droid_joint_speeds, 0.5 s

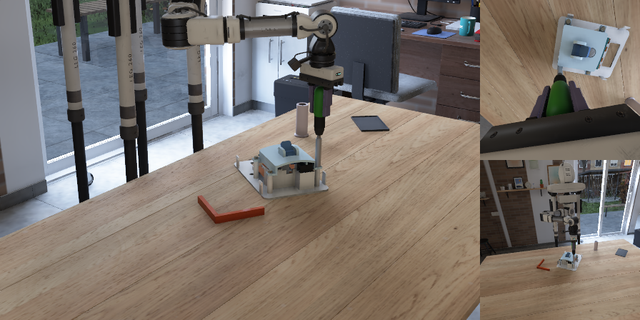R joints 57 92 -87 96 93 -93 139, 765 -81 223, 0 1 -100, -99 17 0, 34. Torso joints 690. Base. Camera 1661 -1574 779, -57 73 -37, 79 61 0

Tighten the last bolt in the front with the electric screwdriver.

[0.00, -0.01, 0.00, -0.01, 0.00, 0.00, -0.01, 0.78, 0.000, 0.000, 0.000, 0.000]
